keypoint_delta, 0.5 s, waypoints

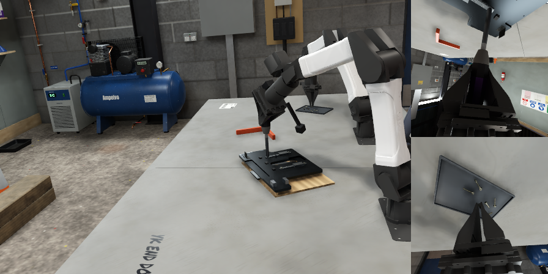R 458 512 1845, -2 99 11, -100 -2 5, 6. L 158 391 1254, -43 62 66, -84 0 -54, 30. Camera 540, -3 32 95, 100 10 0

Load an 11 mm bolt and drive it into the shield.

R491500500505499489517500503 L499499500510502505494502494
